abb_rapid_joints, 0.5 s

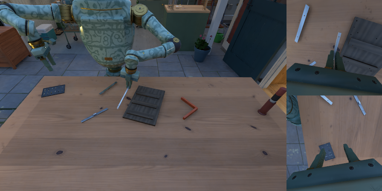R joints 119 64 -110 121 -107 93 -77, 417 -265 246, 1 13 -99, 97 23 4, 59. L joints 65 48 -75 116 100 -99 81, 415 171 95, 0 -16 -99, 24 96 -15, 6. Torso joints 311. Base. Camera 1120 262 690, -72 1 -69, 0 100 1
T_ROB_R: MoveAbsJ [118.8,63.8,-110.1,120.6,-106.8,92.9,-77.3], vmax, fine, tool0;
T_ROB_R: g_MoveTo 59.0;
T_ROB_L: MoveAbsJ [65.4,47.7,-75.2,115.7,100.3,-98.7,81.2], vmax, fine, tool0;
T_ROB_L: g_MoveTo 5.5;
Set_torso [311.3];
Set_base [0.0,0.0,0.0];

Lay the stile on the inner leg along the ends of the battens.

T_ROB_R: MoveAbsJ [122.7,66.1,-113.0,122.3,-113.8,102.0,-67.8], vmax, fine, tool0;
T_ROB_R: g_MoveTo 63.0;
T_ROB_L: MoveAbsJ [65.8,49.0,-77.9,114.6,98.4,-104.8,80.2], vmax, fine, tool0;
T_ROB_L: g_MoveTo 0.4;
Set_torso [307.3];
Set_base [0.0,-0.1,0.0];
